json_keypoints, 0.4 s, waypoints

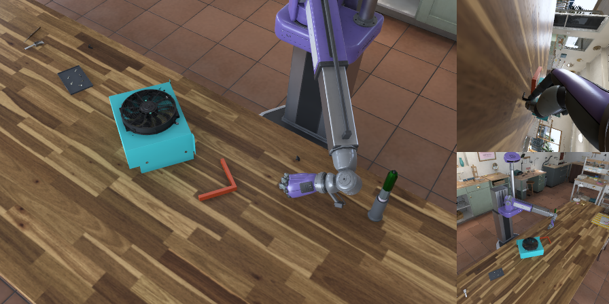R 626 260 42, -36 -73 -58, 89 -45 1, 0, tips 15 41 123, 17 55 121, 6 35 74, -8 29 64, -17 31 57. Base. Camera 1494 657 1344, -51 -37 -77, -59 81 0
{"arm": {"points": [670.0, 348.2, 111.7, 617.5, 264.9, 42.3, 635.4, 255.8, 42.6], "thumb": [15.1, 41.2, 122.9], "index": [16.8, 54.9, 120.7], "middle": [6.4, 34.7, 73.5], "ring": [-7.7, 29.0, 64.5], "little": [-16.7, 31.2, 56.7]}, "base": [0.0, 0.0, 0.000]}

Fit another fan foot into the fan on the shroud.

{"arm": {"points": [668.2, 348.2, 114.7, 618.2, 264.1, 44.5, 636.2, 255.3, 45.1], "thumb": [16.3, 52.9, 118.4], "index": [17.8, 47.4, 118.9], "middle": [7.0, 32.7, 69.9], "ring": [-8.0, 29.1, 63.5], "little": [-16.2, 31.3, 57.5]}, "base": [0.0, 0.1, 0.000]}
